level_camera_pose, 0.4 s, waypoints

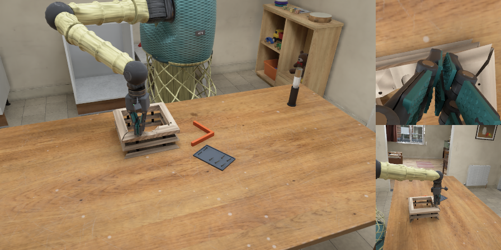R -181 688 1044, 0 100 -6, -99 0 14, 5. Base. Camera 816, 1 54 84, 100 -1 0
R455672511500600494401500514005 B500500500

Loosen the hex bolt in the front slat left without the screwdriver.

R457672511502600494405500469000
